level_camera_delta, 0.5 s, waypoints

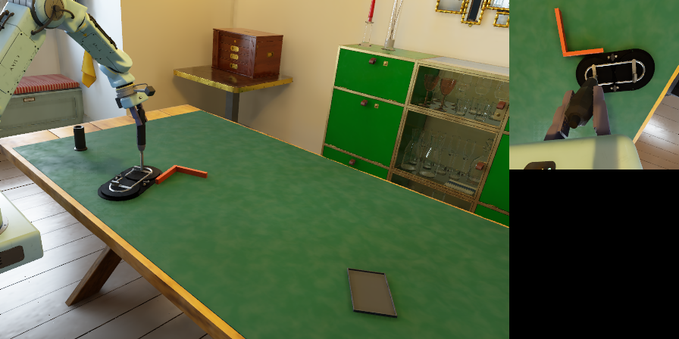R -343 435 1259, 37 92 -9, -23 -1 -97, 28. Base. Camera 640, 3 42 91, 100 -8 0

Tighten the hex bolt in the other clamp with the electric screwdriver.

R500508500501500500472 B500500500
